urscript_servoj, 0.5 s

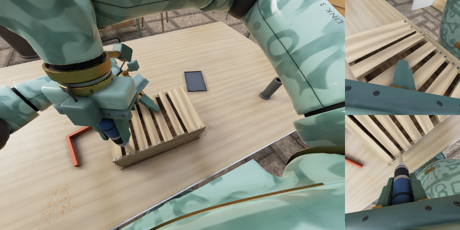R joints 121 11 -84 112 -95 102 100, 340 34 220, -18 10 -98, -49 -87 0, 32. L joints 95 9 -92 67 -70 94 -119, 460 -79 96, -63 -53 -57, -64 77 0, 0. Torso joints 198. Base. Head -24 57. Camera 194 -28 457, 50 -22 -84, -41 -91 0
servoj([2.1089, 0.1938, -1.4631, 1.9572, -1.6533, 1.7755, 1.7472]) # right
rq_move(181) # right
servoj([1.6522, 0.1526, -1.6133, 1.1681, -1.2200, 1.6363, -2.0835]) # left
rq_move(255) # left
set_torso([0.198])
set_base([0.000, 0.000, 0.0000])
set_head([-0.4185, 0.9931])

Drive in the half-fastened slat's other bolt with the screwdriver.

servoj([2.1211, 0.1927, -1.4552, 1.9521, -1.6466, 1.7853, 1.7443]) # right
rq_move(204) # right
servoj([1.6501, 0.1500, -1.6194, 1.1663, -1.2274, 1.6307, -2.0807]) # left
set_base([0.000, 0.000, -0.0001])
set_head([-0.4170, 0.9931])
